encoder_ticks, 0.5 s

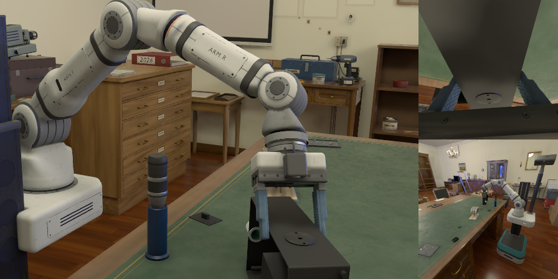R joints 104 47 65 -29 50 -121, -199 -710 141, -44 -24 -87, 53 -85 -3, 79. Torso joints 380. Base. Camera -927 -876 461, 89 38 -24, 40 -92 3
3229,2579,2789,1720,2621,670,79,380,0,0,2048

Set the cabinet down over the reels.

3229,2565,2780,1727,2642,656,69,380,0,0,2048
